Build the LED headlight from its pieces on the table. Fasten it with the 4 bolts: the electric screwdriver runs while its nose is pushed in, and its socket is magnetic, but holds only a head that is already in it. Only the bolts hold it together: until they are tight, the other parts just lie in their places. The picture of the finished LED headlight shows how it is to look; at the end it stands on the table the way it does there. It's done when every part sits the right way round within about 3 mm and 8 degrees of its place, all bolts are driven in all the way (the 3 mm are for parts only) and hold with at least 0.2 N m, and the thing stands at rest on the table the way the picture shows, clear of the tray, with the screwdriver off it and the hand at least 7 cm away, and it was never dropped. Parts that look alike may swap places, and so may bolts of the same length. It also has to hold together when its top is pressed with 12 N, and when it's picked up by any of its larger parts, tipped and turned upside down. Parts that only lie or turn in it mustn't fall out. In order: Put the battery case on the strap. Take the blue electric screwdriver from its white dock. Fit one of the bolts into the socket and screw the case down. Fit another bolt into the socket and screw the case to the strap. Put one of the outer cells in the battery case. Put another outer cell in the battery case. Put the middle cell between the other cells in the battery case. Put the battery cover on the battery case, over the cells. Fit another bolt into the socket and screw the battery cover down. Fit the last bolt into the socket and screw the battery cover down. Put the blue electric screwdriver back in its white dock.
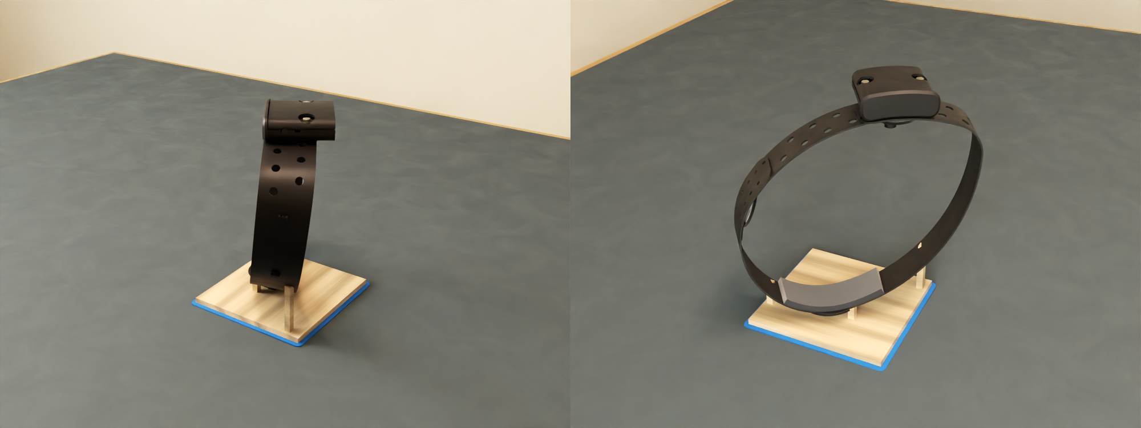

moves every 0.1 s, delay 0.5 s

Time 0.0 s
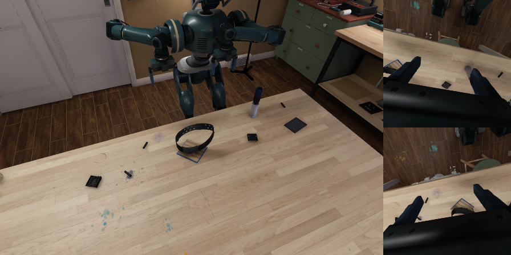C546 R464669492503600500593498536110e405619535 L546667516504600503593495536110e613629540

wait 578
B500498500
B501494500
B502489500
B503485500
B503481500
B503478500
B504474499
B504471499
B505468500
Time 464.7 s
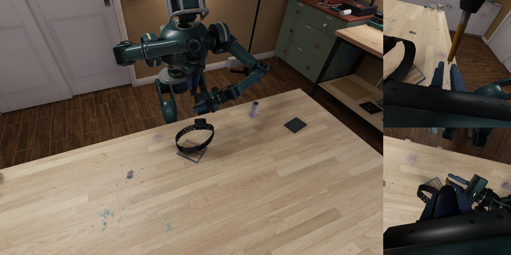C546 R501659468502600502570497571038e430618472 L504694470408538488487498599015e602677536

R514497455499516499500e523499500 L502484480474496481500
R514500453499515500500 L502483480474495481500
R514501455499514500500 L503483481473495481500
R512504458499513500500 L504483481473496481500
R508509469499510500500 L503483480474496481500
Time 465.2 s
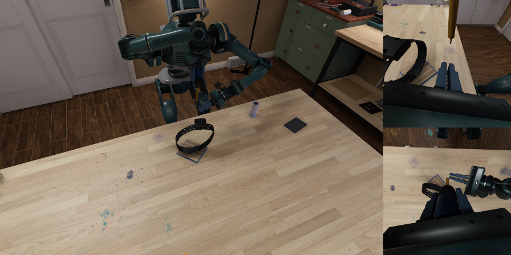C546 R507646463502600501585497553038e440613474 L511691467417548474485525596000e606668537

R504516484 L502482480473495481500
R501514495 L501482479473495482500
R499507499500501500500 L500484478474495482500
L498492477480496486500
R500499500 L494503478488497491500
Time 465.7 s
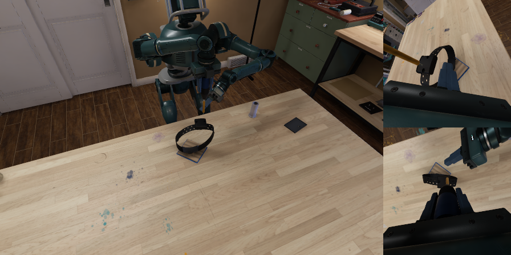C546 R514647441503600500595497530038e454615474 L512684456438554443495570571000e605657533

L492512480494499496500
L491515482
L494512487499500500500
hold
hold
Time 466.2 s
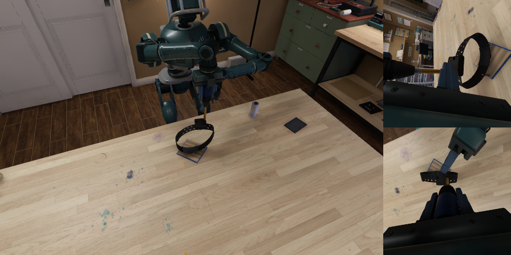C546 R514652438503600500596498527038e454617473 L512678444457540419515592537000e599662527

hold
L500500500
L500501500
L500502500
L501503500
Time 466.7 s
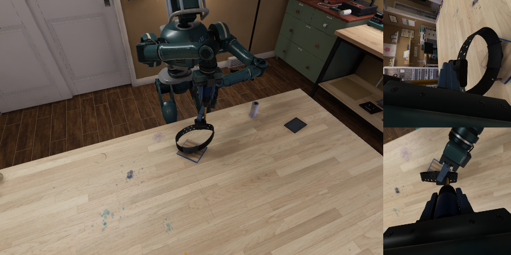C546 R514652438503600500596498527038e454617473 L509683437459538417517593533000e594666524

L501504500
L501504500
L501504500
L500500500
hold
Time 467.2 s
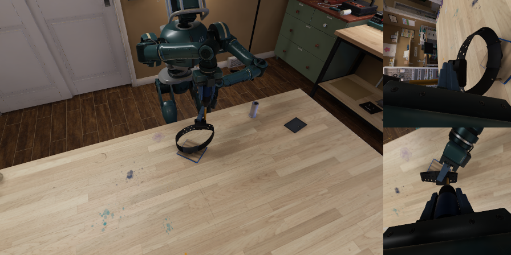C546 R515652438503600500596498527038e454617473 L509684437459538417517593534000e594666525

hold
hold
hold
hold
L501500501
